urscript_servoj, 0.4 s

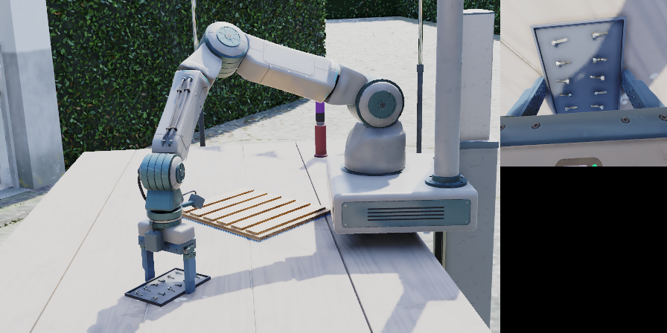R joints -11 64 45 89 -56 51 19, 503 368 12, 1 1 -100, -84 54 0, 96. Torso joints 507. Base. Camera 241 1649 574, 7 -97 -25, -100 -6 -4
servoj([-0.1898, 1.1252, 0.7923, 1.5469, -0.9713, 0.8876, 0.3327])
rq_move(33)
set_torso([0.507])
set_base([0.000, 0.000, 0.0000])

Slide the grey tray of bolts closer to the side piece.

servoj([-0.1743, 1.0131, 0.7603, 1.8094, -1.0168, 0.7644, 0.5334])
rq_move(56)
set_base([0.000, 0.000, 0.0003])
